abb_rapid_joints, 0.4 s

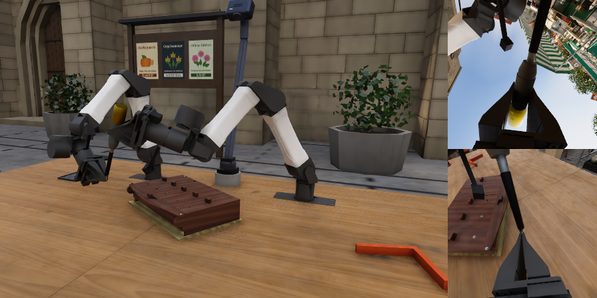R joints -17 10 125 36 35 99, 404 -232 102, 32 76 -57, 93 -37 3, 2. L joints 42 32 104 -69 63 25, 429 -166 247, 29 -89 36, 95 22 -22, 29. Camera 1119 433 368, -91 -37 -19, -38 93 1
T_ROB_R: MoveAbsJ [-16.7,9.8,125.0,36.0,35.1,99.1], vmax, fine, tool0;
T_ROB_R: g_MoveTo 1.8;
T_ROB_L: MoveAbsJ [42.4,31.6,104.2,-69.5,62.6,25.0], vmax, fine, tool0;
T_ROB_L: g_MoveTo 29.0;

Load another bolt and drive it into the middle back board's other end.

T_ROB_R: MoveAbsJ [-16.7,9.8,125.0,36.0,33.5,99.1], vmax, fine, tool0;
T_ROB_R: g_MoveTo 0.0;
T_ROB_L: g_MoveTo 24.3;
